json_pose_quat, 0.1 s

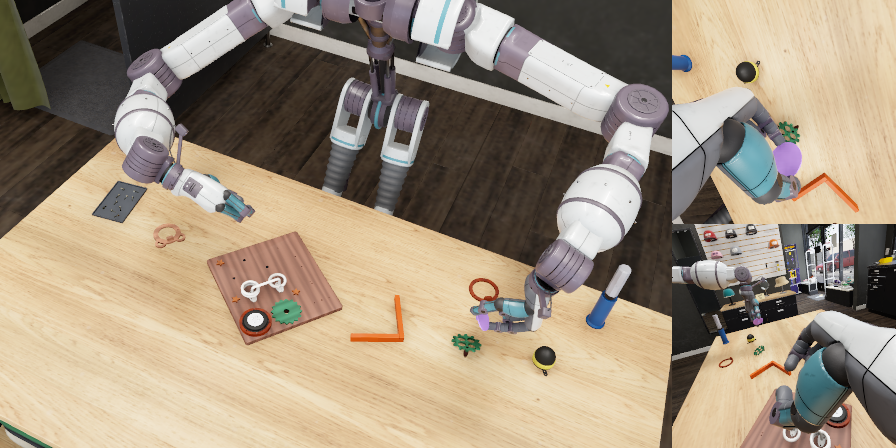R 609 -67 1028, -52 51 -69, 52 83 22, 12, tips 24 35 134, 26 81 135, 8 54 93. L 588 534 945, 9 -79 -61, 28 -57 77, 31, tips 21 -22 153, 21 -94 155, 9 -54 85. Base. Camera 1550 543 2149, -64 -26 -72, -43 90 5
{"right": {"position": [0.609, -0.067, 1.028], "rotation": [0.341, -0.214, -0.893, -0.203], "gripper": 0.012, "thumb": [0.024, 0.035, 0.134], "index": [0.026, 0.081, 0.135], "middle": [0.008, 0.054, 0.093]}, "left": {"position": [0.588, 0.534, 0.945], "rotation": [0.440, 0.886, 0.146, -0.020], "gripper": 0.031, "thumb": [0.021, -0.022, 0.153], "index": [0.021, -0.094, 0.155], "middle": [0.009, -0.054, 0.085]}, "base": [0.000, 0.000, 0.000]}

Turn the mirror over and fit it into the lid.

{"right": {"position": [0.618, -0.024, 1.021], "rotation": [0.392, -0.251, -0.853, -0.239], "gripper": 0.013, "thumb": [0.024, 0.034, 0.133], "index": [0.026, 0.076, 0.134], "middle": [0.008, 0.054, 0.091]}, "left": {"position": [0.597, 0.479, 0.953], "rotation": [0.494, 0.856, 0.149, 0.011], "gripper": 0.016, "thumb": [0.021, -0.026, 0.153], "index": [0.022, -0.090, 0.154], "middle": [0.009, -0.054, 0.086]}}
